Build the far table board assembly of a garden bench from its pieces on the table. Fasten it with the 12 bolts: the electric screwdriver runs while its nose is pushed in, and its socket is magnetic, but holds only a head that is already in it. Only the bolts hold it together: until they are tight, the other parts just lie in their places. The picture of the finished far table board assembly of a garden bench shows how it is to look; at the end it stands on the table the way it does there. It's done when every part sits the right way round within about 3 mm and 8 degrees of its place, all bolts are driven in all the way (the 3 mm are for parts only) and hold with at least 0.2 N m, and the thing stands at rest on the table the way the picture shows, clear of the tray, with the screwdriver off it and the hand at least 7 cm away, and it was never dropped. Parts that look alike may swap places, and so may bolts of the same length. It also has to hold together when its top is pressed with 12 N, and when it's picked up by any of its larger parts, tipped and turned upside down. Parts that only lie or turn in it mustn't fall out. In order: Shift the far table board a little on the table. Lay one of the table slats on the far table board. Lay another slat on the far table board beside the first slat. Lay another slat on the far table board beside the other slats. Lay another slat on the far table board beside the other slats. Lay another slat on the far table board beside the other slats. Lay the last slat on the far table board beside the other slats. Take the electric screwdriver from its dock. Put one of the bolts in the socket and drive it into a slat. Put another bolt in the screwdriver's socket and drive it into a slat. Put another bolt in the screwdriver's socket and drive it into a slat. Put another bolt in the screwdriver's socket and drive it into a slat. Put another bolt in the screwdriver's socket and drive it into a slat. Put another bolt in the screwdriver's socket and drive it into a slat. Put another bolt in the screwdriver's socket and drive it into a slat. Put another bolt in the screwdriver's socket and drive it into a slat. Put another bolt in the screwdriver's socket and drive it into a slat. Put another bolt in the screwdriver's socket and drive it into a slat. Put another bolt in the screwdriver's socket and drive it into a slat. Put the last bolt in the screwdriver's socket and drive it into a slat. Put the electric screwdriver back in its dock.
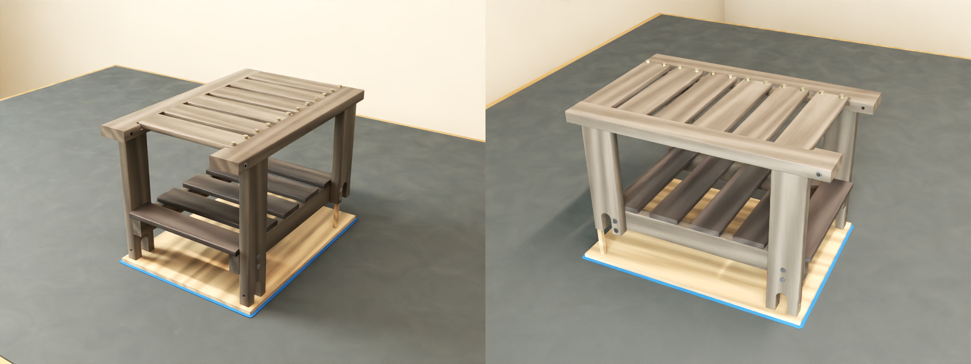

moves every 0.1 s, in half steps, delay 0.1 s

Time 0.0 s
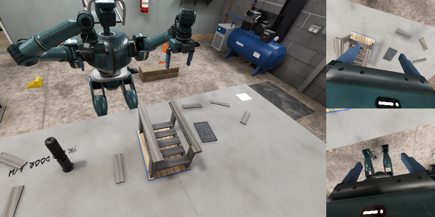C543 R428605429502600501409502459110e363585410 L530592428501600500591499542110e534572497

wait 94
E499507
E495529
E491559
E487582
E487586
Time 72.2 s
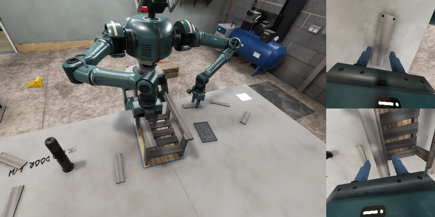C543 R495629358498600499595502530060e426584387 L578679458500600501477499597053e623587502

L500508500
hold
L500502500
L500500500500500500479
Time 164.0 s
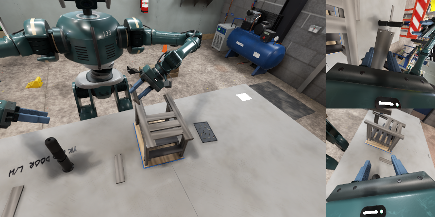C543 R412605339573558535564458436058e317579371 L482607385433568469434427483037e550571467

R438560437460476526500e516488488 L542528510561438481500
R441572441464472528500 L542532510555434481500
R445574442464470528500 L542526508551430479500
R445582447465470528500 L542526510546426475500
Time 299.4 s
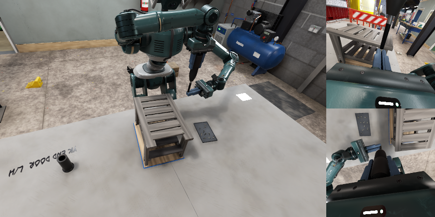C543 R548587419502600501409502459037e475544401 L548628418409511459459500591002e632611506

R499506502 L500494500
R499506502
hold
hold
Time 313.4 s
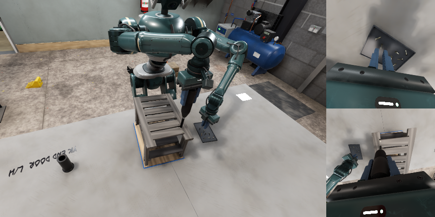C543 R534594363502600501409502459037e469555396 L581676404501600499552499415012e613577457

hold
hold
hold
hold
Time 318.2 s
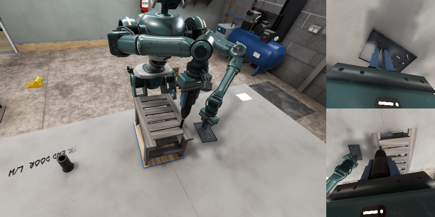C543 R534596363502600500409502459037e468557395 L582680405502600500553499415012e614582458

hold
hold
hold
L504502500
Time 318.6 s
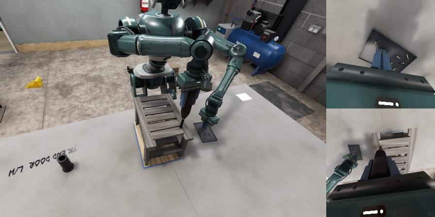C543 R534596363502600500409502459037e468557395 L582680405502600500553499415004e614582458

L505502502
L504504502
L502504501
hold
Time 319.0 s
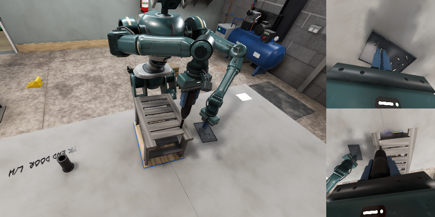C543 R534596363502600500409502459037e468557395 L583680405502600499553499415004e614582458

L500502500500500500495
hold
hold
hold
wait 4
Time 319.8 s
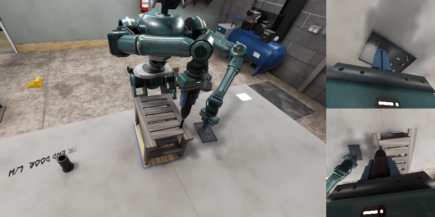C543 R534596363502600500409502459037e468557395 L583680405501600499553499415002e614582458

hold
hold
hold
hold
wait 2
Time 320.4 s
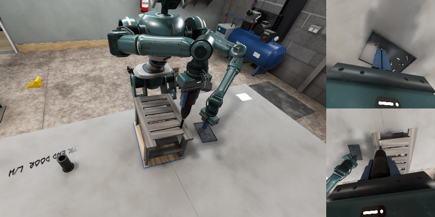C543 R534596363502600500409502459037e468557395 L583680405502600499553499415002e614582458

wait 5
R500506500 L500500500
R502500501 L500494500
R502492501 L500480500
R501484503 L497462501
R500476504 L493450506498510505500
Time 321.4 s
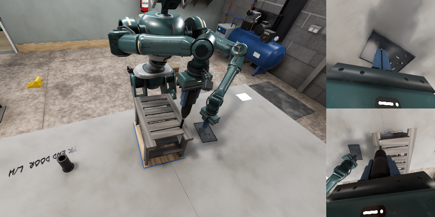C543 R535595363501600501409501459037e469557395 L583677405502600499553499415002e615580459

R500468509 L488442512492534514500
R504474521 L483446514487556520500
R513478545 L479454513480570524500
R518480567 L477460512473574525500
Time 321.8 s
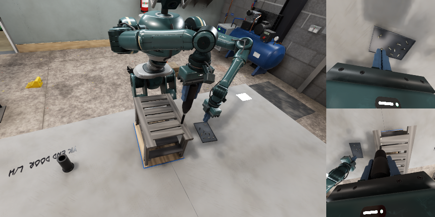C543 R535590366501600501409502459037e469554396 L580665408489599493525496403002e621575465

R521480584 L476462514469574526500
R525480592 L478462514464576521500
R525480590e504466515 L479462513459574519500
R525482590 L479462513455572517500
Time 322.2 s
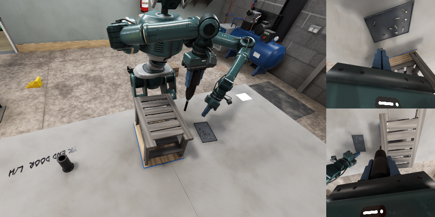C543 R540587385501600501409501459037e468552397 L575656412465592482471472408002e630577478

R524482589e512470516 L480460515451568516500
R525480590 L478460514447566516500
R524480588 L479460513443562514500
R524486583 L479460513439560510500
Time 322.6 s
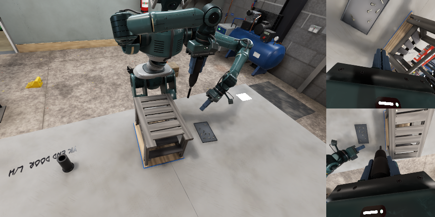C543 R546583404501600501409501459037e471545401 L571648416443578473439438450002e636583491

R517492565 L479458513435556508500
R509498543 L476458514431552507500
R504502521 L475458513428548505500
L473458512426544504500
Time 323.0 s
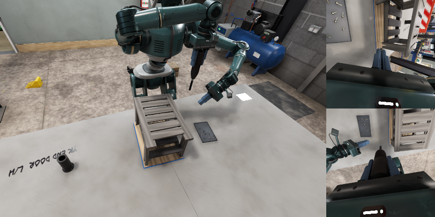C543 R549582417501600501409501459037e476542403 L567640420427559466434426513002e638591502

R500502500 L473460512423540505500
L471460511421536504500
L468462508419530501500
L465466504417526500500
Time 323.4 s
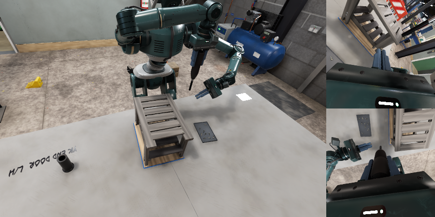C543 R549583417501600501409502459037e476542403 L562632422415535461448449569002e637600509

L459472499417520500500e478556505
L455478493428514500500
L456488487456506500500
L463498485480502500500
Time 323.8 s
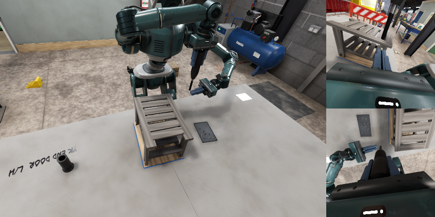C543 R549583417501600501409501459037e476542403 L553627420409513460459495591002e633611510

L478500490
L493500497498500499500
L497500501
hold
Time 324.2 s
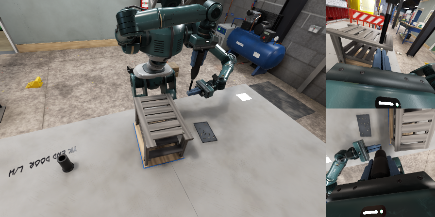C543 R549583417501600501409501459037e476542403 L549627418409511459459500591002e630615507

hold
hold
L500500500
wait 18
R499500502
R496508505
R495514506
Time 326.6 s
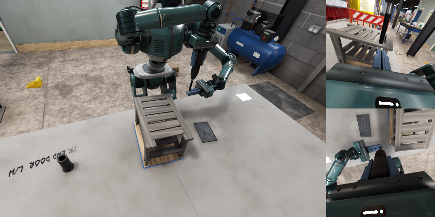C543 R549583417501600501409502459037e476542403 L548627418409511459459500591002e630615507

R495514506
R498514505
R498510504
R499508502
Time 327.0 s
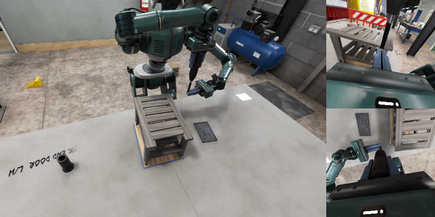C543 R548587419501600501409502459037e475544402 L548627418409511459459500591002e630615507

R500508500
R502508501
R500506500
R500506500
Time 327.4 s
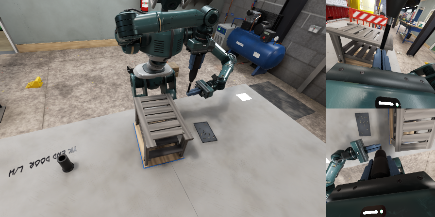C543 R548588419501600501409501459037e475544402 L549628418409512460459500591002e630615507

hold
hold
hold
hold
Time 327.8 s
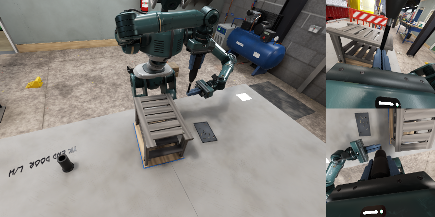C543 R548588419501600501409501459037e475544402 L549628418409512459459500591001e630615507

R500500500
hold
R499500502
hold
hold
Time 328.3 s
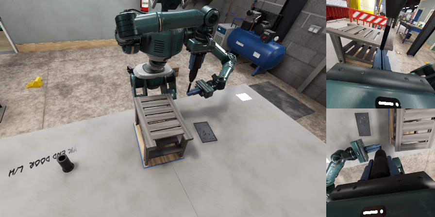C543 R548587419501600501409501459037e475544402 L549628418409512459459500591001e630615507

L500498500499500502500
hold
hold
hold
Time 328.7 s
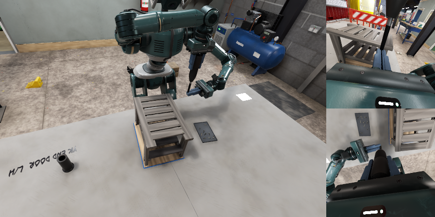C543 R548588419501600501409501459037e475544402 L549628418409511460459500591001e630615507

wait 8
R500500500
R500496500
R500496500 L500498500500500500514
R500496500 L500500500500500500511
hold
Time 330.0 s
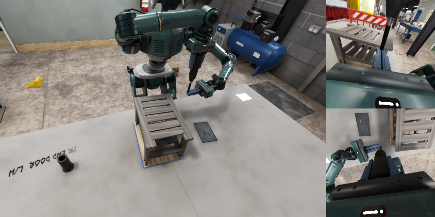C543 R548587419501600501409501459037e475544402 L549627418409511460459500591003e630615507

hold
hold
hold
R500494500
R499490502
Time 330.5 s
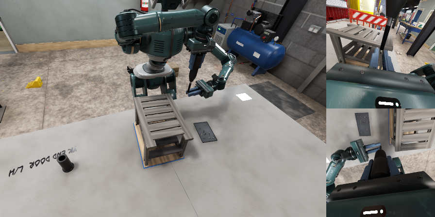C543 R548587418501600501409501459037e475544402 L549627418409511460459500591012e630615507

R499484502e498488505 L503500503
R500478500 L512498508
R501476498 L528500510503500499500
R499478493 L547508508513500499500
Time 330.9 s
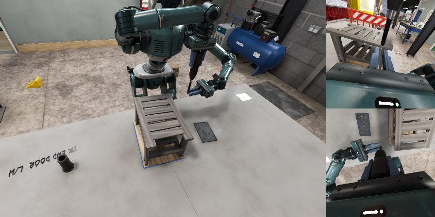C543 R548584418501600501409502459037e475542402 L550627419409511460459500591012e631615508

R495484478 L554520502530496500500
R486496452 L544532489555490499500
R478506431 L531540479574484496500
R475510419 L523542473581478495500
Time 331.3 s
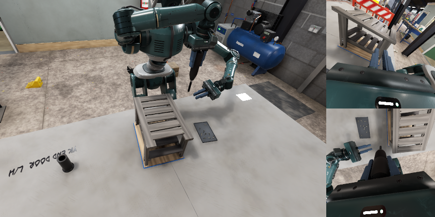C543 R546582411501600501409502459037e473542402 L561632419412525460454472584012e634609510

R476508412 L519542471581472495500
R476508411 L518540471579466494500
R475508408e481512494 L516540470578460493500e502444442
R475508410 L511540470574456491500
